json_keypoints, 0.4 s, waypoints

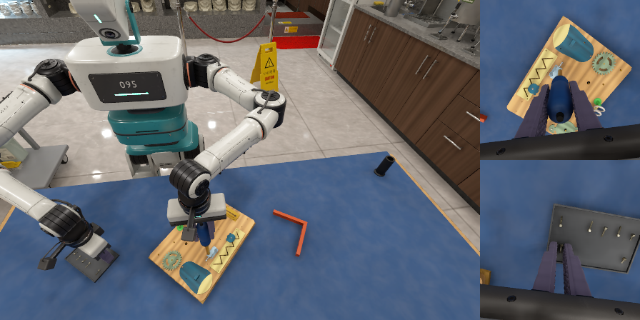R 496 -143 18, 0 0 -100, -57 -82 0, 11. L 535 189 177, 0 0 -100, 1 -100 0, 32. Base. Camera 801 238 768, -67 12 -73, 15 99 2
{"right": {"points": [495.9, -143.4, 138.0, 504.4, -130.7, 18.0, 486.7, -156.1, 18.1]}, "left": {"points": [534.5, 188.8, 296.7, 535.0, 163.0, 176.7, 534.2, 215.4, 176.8]}, "base": [0.0, 0.0, 0.000]}

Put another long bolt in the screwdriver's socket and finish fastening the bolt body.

{"right": {"points": [488.7, -139.0, 135.2, 497.4, -126.1, 15.2, 479.7, -151.5, 15.2]}, "left": {"points": [534.4, 188.9, 292.7, 534.9, 167.9, 172.7, 534.3, 210.5, 172.8]}, "base": [-0.1, 0.0, 0.000]}
